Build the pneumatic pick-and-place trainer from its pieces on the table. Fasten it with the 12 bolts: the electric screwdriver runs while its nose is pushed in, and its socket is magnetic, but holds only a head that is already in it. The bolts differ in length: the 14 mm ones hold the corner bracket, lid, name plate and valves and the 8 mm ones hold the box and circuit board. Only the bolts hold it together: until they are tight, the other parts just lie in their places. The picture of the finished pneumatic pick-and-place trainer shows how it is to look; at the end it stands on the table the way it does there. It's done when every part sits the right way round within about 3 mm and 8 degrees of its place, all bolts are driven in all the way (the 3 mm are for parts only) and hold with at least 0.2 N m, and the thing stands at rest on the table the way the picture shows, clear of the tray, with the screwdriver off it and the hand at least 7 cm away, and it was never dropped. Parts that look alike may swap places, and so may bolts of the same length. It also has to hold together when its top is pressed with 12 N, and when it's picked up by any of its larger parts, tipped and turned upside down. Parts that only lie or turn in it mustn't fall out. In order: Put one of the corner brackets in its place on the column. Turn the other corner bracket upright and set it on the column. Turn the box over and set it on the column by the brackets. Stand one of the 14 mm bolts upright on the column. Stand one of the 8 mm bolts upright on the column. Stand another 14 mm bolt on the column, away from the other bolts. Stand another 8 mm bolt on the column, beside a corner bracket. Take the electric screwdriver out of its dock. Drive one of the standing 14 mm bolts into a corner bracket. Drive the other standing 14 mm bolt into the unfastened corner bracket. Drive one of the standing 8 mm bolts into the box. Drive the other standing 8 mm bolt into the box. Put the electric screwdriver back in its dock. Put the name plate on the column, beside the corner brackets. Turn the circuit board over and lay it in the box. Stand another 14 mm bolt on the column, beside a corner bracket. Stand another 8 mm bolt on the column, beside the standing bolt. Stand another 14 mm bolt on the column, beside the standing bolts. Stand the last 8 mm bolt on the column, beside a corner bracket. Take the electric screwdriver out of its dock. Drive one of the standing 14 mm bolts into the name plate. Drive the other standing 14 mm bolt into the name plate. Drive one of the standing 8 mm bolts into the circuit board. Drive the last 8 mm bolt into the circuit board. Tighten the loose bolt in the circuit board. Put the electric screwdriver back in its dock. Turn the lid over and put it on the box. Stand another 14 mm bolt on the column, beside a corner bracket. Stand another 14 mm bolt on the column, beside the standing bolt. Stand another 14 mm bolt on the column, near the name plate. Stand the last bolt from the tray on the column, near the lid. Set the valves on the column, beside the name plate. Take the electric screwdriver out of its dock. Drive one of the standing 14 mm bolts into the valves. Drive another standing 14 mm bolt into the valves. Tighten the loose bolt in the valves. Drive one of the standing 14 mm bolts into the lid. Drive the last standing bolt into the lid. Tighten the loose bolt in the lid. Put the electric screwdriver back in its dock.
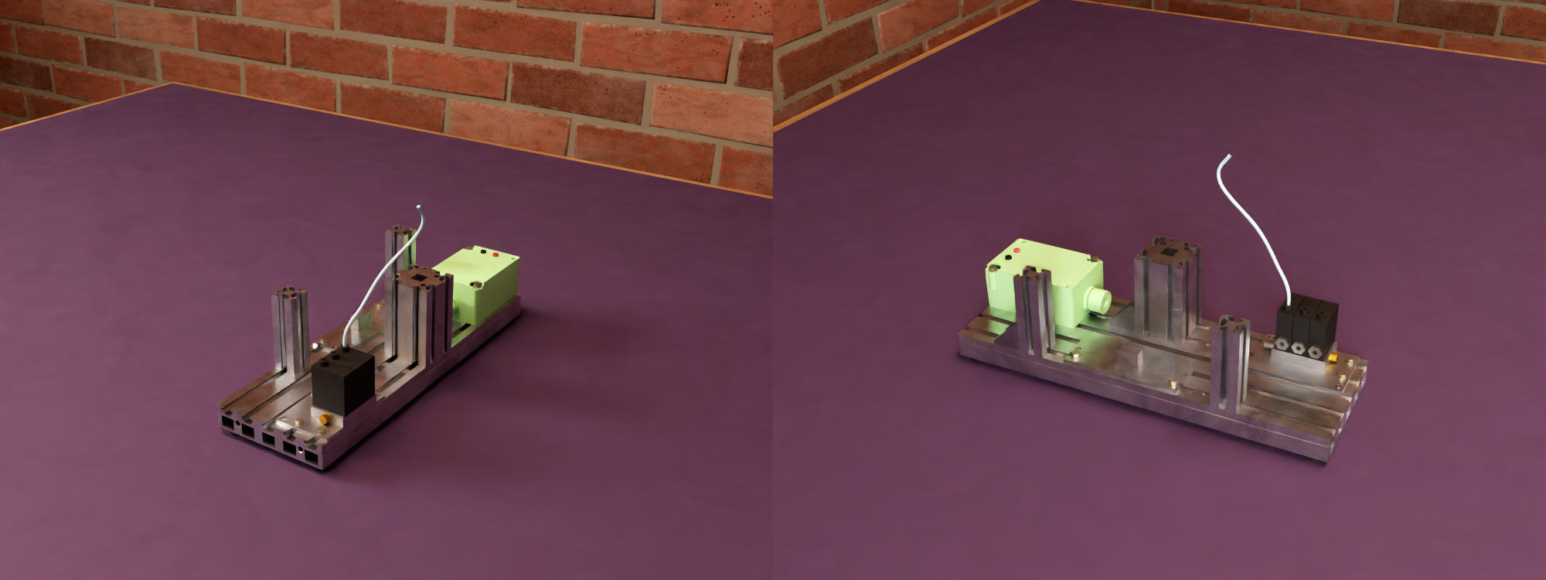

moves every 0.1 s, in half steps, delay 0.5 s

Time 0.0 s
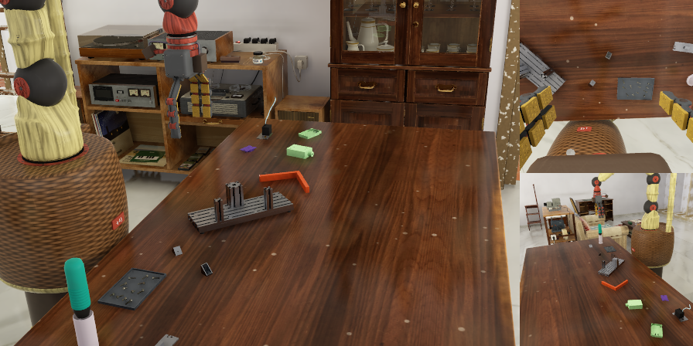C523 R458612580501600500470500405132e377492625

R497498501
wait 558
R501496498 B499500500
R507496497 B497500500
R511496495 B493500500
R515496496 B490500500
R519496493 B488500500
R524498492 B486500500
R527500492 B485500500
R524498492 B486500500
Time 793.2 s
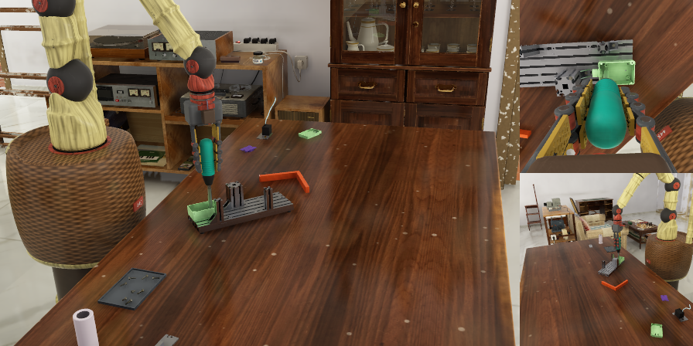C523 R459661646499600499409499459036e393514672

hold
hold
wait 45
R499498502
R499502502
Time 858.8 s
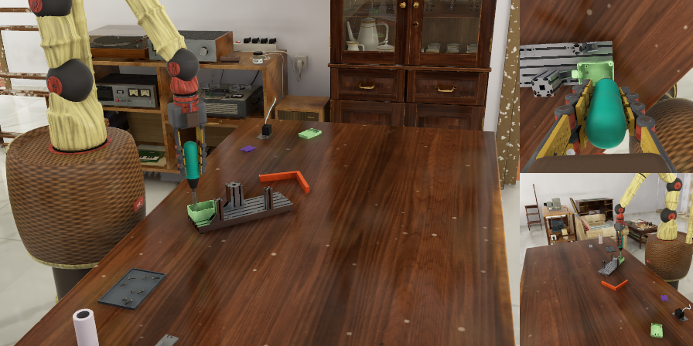C523 R448661641500600500409499459036e387512672

hold
R494496501
R496496499
R497496498
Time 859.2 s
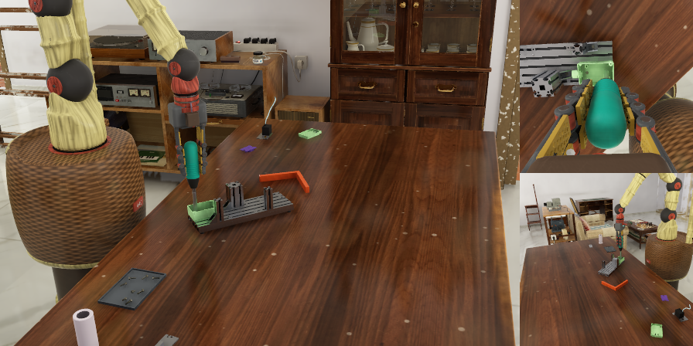C523 R448661641499600499409499459036e387512672

hold
R500496500
hold
R499498502
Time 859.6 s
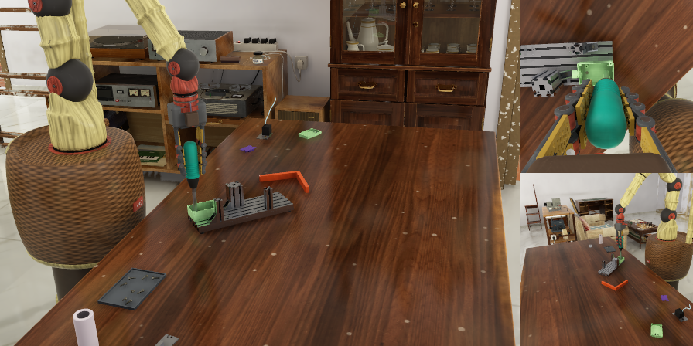C523 R448661641500600499409500459036e386512672

hold
hold
hold
hold
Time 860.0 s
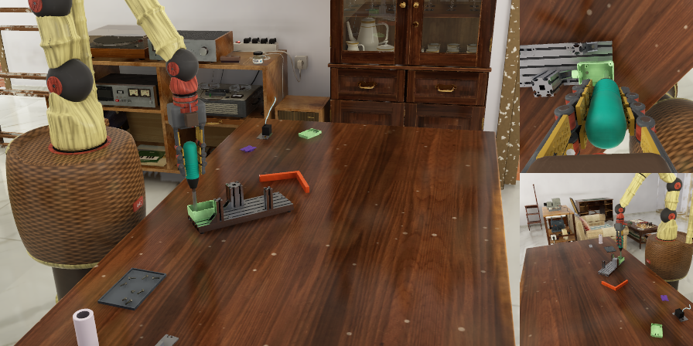C523 R448661641500600500409499459036e387512672

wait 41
R497502501
R497504501
R497506501
hold
R497504501
R497506501
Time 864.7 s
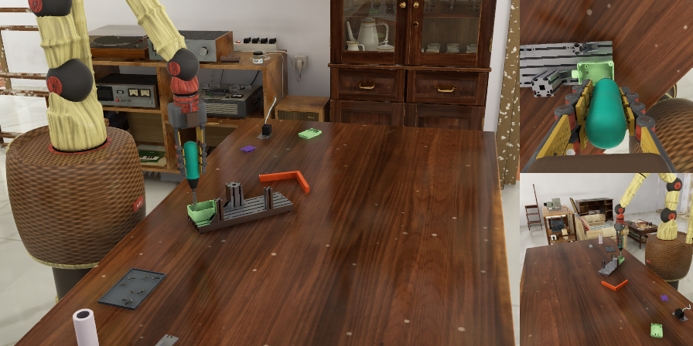C523 R448661641500600499409499459036e387512672

hold
hold
R497506501
hold
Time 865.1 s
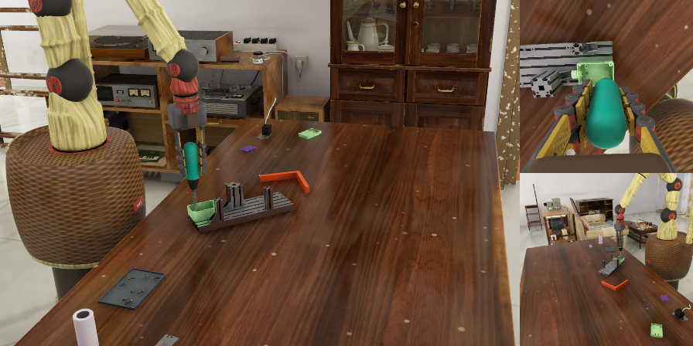C523 R448661641500600499409499459036e387513672

hold
hold
hold
hold
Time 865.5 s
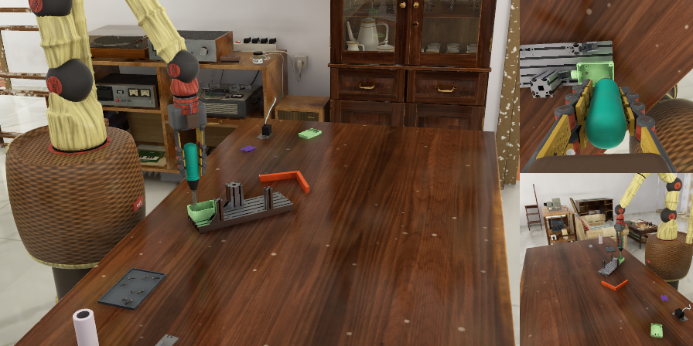C523 R448662641500600500409499459036e388513672

hold
hold
R497504501
hold
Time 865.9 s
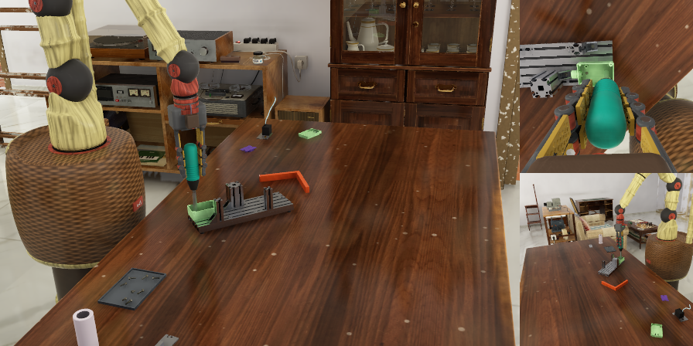C523 R448662641499600500409499459036e388513671

hold
R497504501
R497506501
hold
